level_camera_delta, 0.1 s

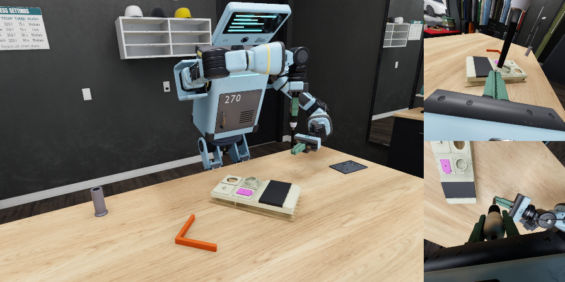R 319 215 987, 0 100 0, 26 0 97, 34. L 330 387 991, -73 17 -66, -67 -1 74, 2. Base. Camera 1294, -2 31 95, 100 5 0

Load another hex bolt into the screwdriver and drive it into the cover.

R500499500500500500466 L498499501500500500499 B500500500
